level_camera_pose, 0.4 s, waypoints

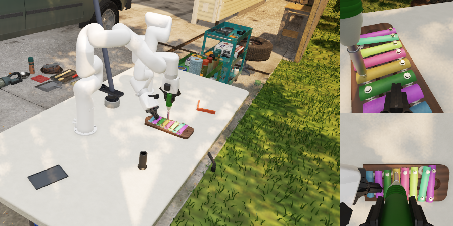R 102 823 1628, 7 99 14, 91 -1 -42, 36. L 33 961 1641, 58 56 -59, -71 -1 -70, 0. Camera 1010, 6 49 87, 99 -12 0
R525706657507599514591499458036 L508740660558556441429499430000

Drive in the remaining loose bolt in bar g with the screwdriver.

R526706658507599513591500458026 L508741661558557442429500430001
